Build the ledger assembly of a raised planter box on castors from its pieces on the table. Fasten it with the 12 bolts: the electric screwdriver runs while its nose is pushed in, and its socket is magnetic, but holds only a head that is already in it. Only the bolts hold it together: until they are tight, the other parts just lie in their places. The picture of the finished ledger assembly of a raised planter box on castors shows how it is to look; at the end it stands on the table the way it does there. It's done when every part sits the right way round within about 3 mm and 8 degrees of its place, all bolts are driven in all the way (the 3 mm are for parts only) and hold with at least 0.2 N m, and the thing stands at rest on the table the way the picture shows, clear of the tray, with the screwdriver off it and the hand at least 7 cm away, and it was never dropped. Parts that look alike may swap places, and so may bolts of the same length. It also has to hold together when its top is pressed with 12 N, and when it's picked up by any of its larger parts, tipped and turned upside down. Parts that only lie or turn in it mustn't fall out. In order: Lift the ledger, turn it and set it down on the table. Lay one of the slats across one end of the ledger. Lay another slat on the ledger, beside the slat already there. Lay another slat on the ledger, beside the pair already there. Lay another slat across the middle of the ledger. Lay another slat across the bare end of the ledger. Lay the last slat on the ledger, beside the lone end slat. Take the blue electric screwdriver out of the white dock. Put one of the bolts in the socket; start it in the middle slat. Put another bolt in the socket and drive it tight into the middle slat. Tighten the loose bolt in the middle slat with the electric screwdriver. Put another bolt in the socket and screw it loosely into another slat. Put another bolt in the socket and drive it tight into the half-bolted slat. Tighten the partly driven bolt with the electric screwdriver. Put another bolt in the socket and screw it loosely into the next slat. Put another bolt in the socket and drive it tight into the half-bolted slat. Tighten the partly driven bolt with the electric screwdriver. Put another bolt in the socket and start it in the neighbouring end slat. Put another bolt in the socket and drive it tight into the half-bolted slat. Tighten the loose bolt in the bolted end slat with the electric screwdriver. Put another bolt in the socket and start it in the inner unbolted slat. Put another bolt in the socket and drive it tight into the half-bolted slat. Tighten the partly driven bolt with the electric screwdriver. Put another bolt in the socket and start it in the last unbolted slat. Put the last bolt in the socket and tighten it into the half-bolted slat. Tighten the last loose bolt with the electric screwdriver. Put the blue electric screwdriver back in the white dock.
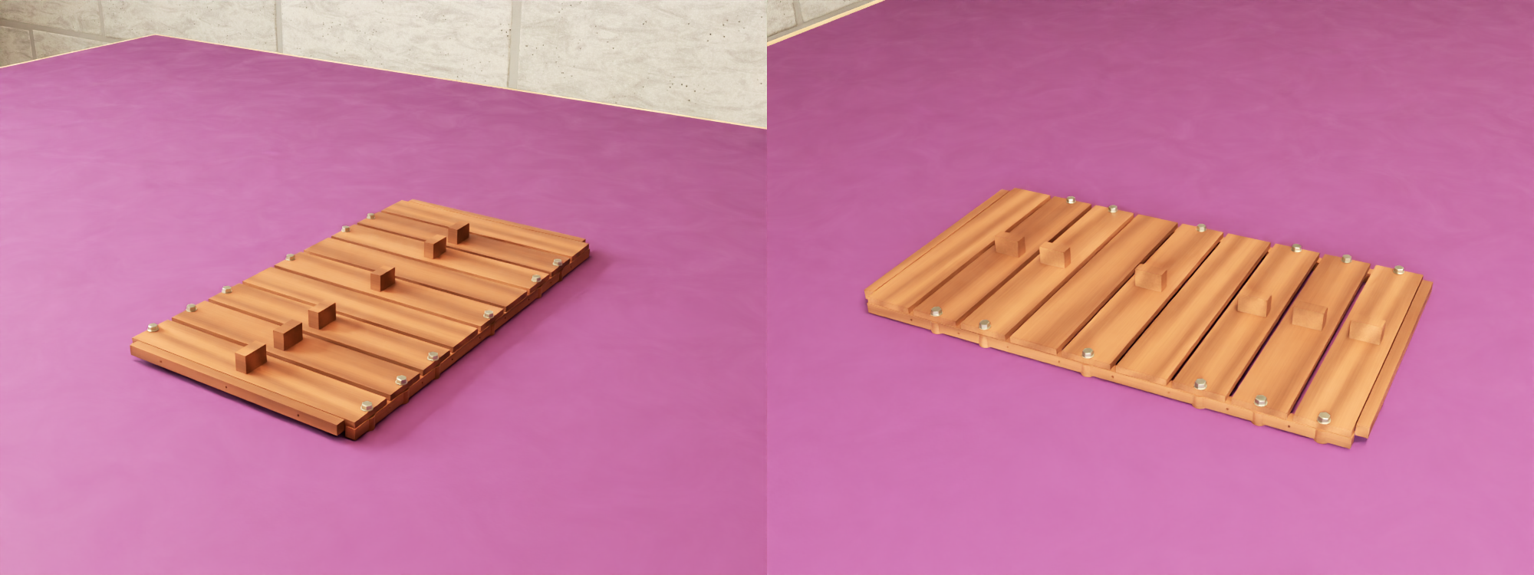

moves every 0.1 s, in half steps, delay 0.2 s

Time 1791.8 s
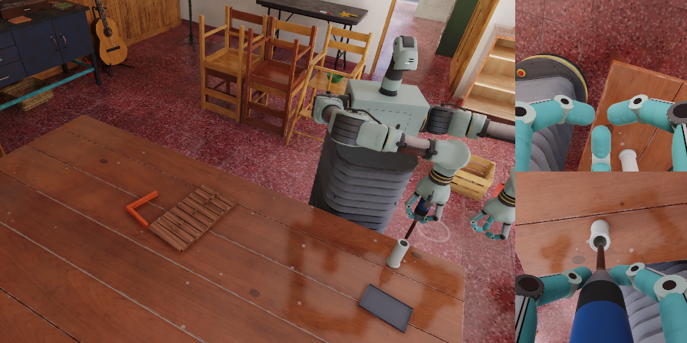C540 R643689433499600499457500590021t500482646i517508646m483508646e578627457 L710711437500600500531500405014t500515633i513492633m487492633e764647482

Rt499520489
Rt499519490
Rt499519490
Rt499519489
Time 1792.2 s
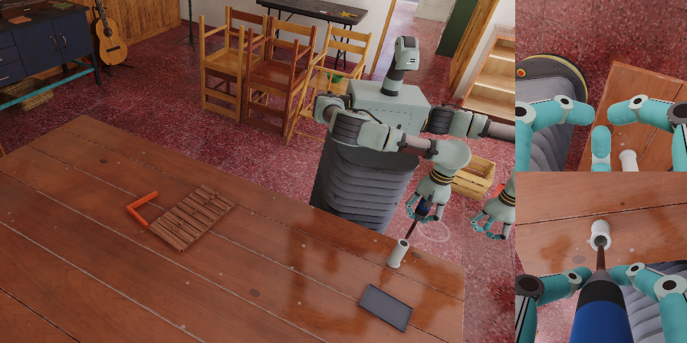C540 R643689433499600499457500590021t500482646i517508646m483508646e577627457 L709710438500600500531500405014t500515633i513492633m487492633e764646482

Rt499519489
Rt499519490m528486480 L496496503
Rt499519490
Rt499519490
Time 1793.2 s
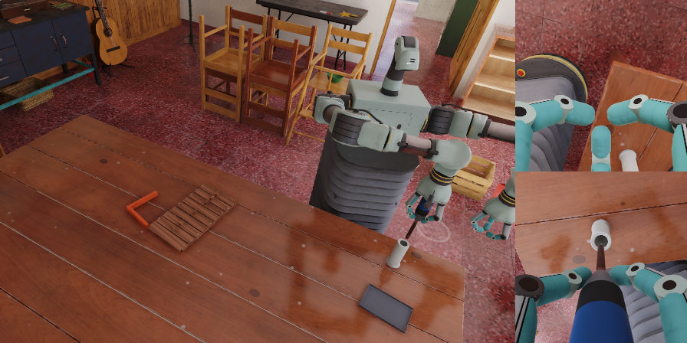C540 R643689433499600499457500590021t500482646i517508646m483508646e577627457 L710710438500600500531500405014t500515633i513492633m487492633e764646482

Rt499519489
Rt499519490
Rt499519490
Rt499519490
Rt499519489
Rt499519489
Rt499519490
Rt499519490
Rt499519490
Rt499519489
Rt499519489
Rt499519490
R496498503t499519490
R496504501t499519490
R496516501t499519490
R498530498t499519489
R498548500t499519489
R498562500t499519490
R498574502t499519490
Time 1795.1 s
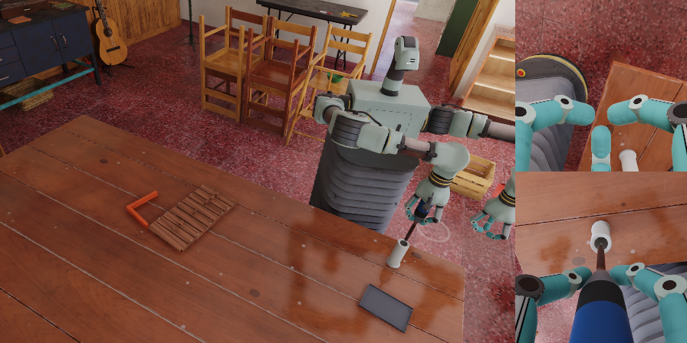C540 R643692432499600499457500590021t500482646i517508646m483508646e577629457 L710710438500600500531500405014t500515633i513492633m487492633e764646482

R496580503t499519490
R498578502t499519489
R498572502t499519489
R498558502t499519490
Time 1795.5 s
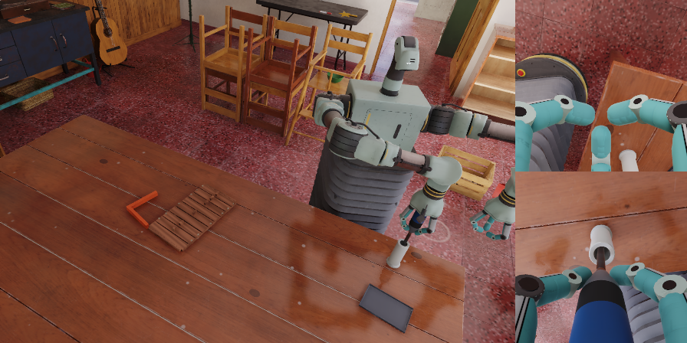C540 R643704432499600499457500590021t500482646i517509646m483508646e577637454 L710710438500600500531500405014t500515633i513492633m487492633e764646482

R498546502t499519490
R498534502t499519490
R498526502t499518491i474486482m526487482
R498516502t500508496i487493493m513493493
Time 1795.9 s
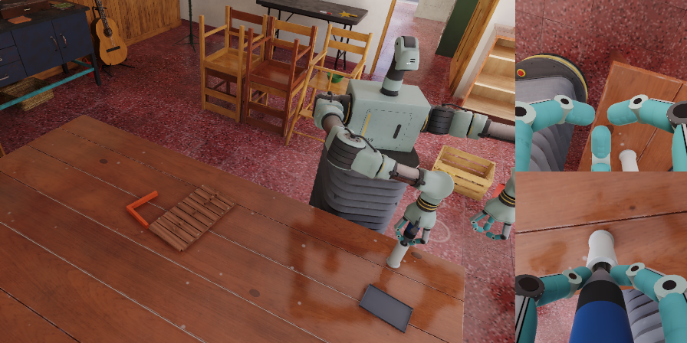C540 R643716432499600499457500590021t500482646i517509646m483508646e577645453 L710711438500600500531500405014t500515633i513492633m487492633e764646482

R498508502t500499500i500501500m500500501
R498504502t500498500i501501500m498501500
Rt500498500i502501500m497501500
Rt500497500i502502500m496502500
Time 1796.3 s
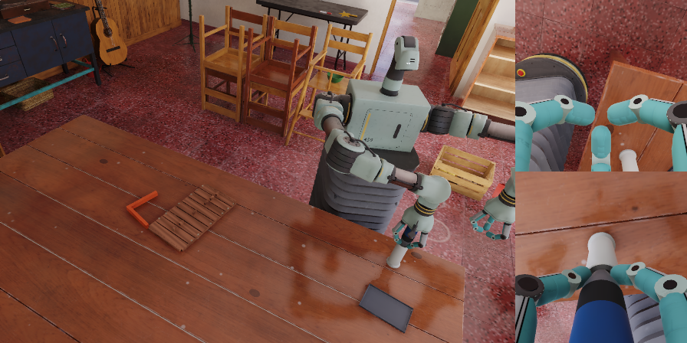C540 R643720432499600499457500590023t500480646i518509646m483508646e577647452 L710710438500600500531500405014t500515633i513492633m487492633e764646482

Rt500493500i506504500m493505500
Ri508505500m492506501
Ri508506501m491506501
R498500502i504503501m496503501
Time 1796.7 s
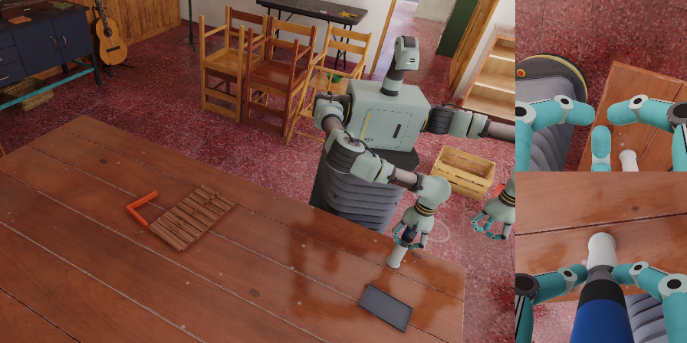C540 R643720432499600499457500590030t500476646i520510645m481510645e577647452 L710710438500600500531500405014t500515633i513492633m487492633e764646482

Rt500497501i502502501m498502501
Rt500494500i504502500m497502500
Rt500494500
hold
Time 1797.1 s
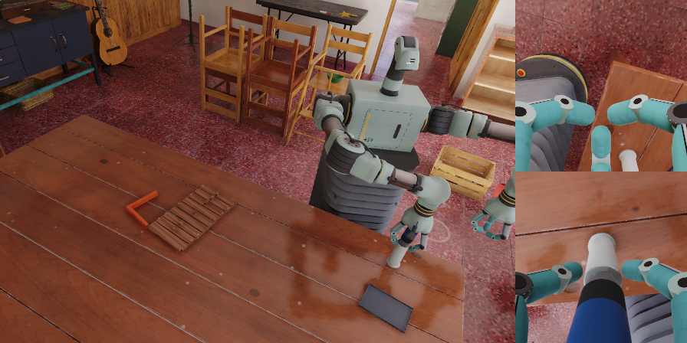C540 R643721432499600499457500590045t500471646i527515647m473516647e577648452 L710710438500600500531500405014t500515633i513492633m487492633e764646482

Rt500498500m498501500
Rt500497500i502501500m497501500
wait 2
Ri501501500
hold
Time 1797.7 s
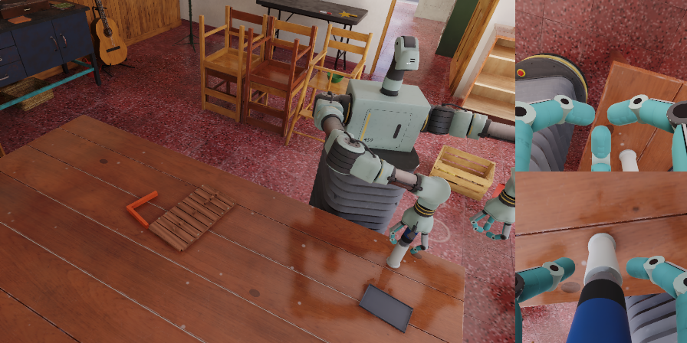C540 R643720432499600499457500590057t500463646i531518646m468518646e577648452 L710710438500600500531500405014t500515633i513492633m487492633e764646482

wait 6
R496492503
R496486503
R496470503
R497456505
R499436504
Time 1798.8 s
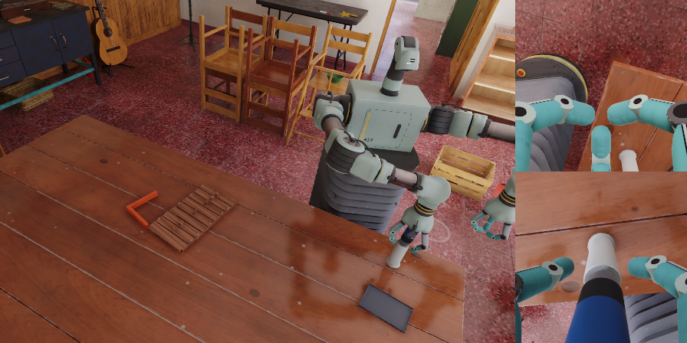C540 R643719432499600499457500590058t500463646i532519646m468518646e577647452 L710710438500600500531500405014t500515633i513492633m487492633e764646482

R499422504
R498408502
R498402502
R498406500
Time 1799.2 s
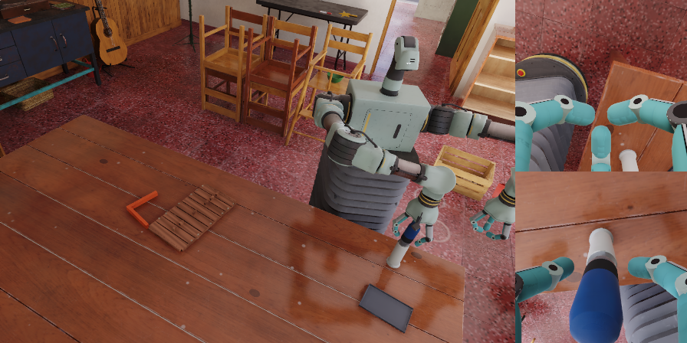C540 R643709432499600499457500590058t500463646i532519646m468518646e577641453 L710710438500600500531500405014t500515633i513492633m487492633e764646482

R498416502
R498436502
R498456502
R498476502
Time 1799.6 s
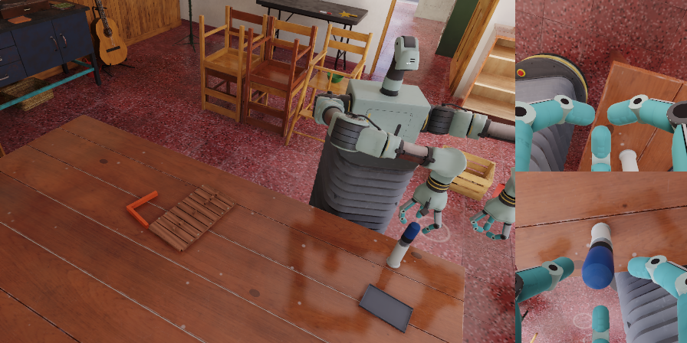C540 R643694432499600499457500590058t500463646i532519646m468518646e577631456 L710710438500600500531500405014t500515633i513492633m487492633e764646482

hold
hold
hold
hold
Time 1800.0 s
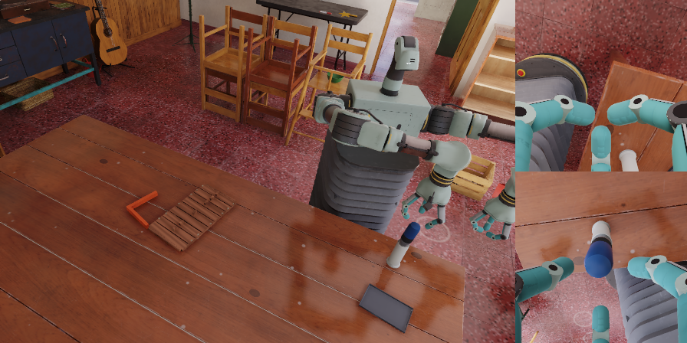C540 R643689432499600499457500590058t500463646i532519646m468518646e578627457 L710710438500600500531500405014t500515633i513492633m487492633e764646482

hold
hold
hold
hold
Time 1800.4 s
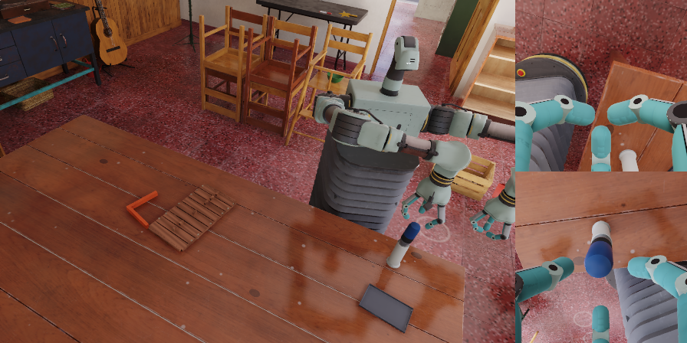C540 R643689432499600499457500590058t500463646i532519646m468518646e578627457 L710710438500600500531500405014t500515633i513492633m487492633e764646482

hold
hold
hold
hold
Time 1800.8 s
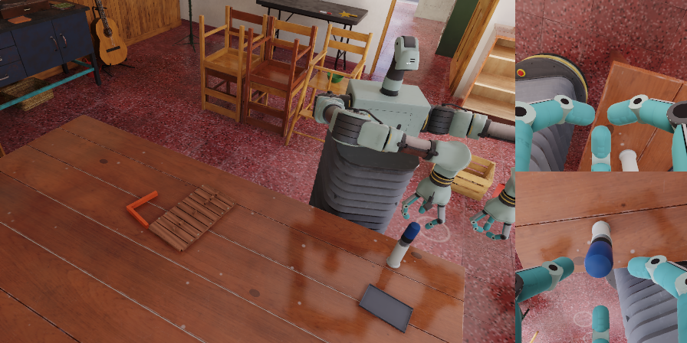C540 R643690432499600499457500590058t500463646i532519646m468518646e578627457 L710710438500600500531500405014t500515633i513492633m487492633e764646482

done
